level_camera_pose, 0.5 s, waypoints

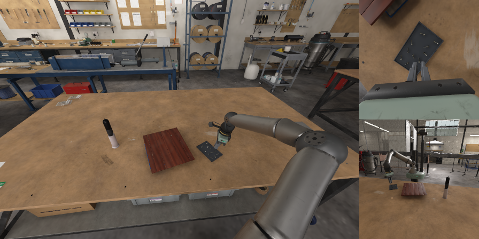R 231 639 581, -19 98 5, 25 0 97, 9. Base. Camera 1456, 0 60 80, 100 0 0
R558660395481598505525500597009 B500500500

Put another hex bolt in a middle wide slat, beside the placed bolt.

R558670395480598504522500598010
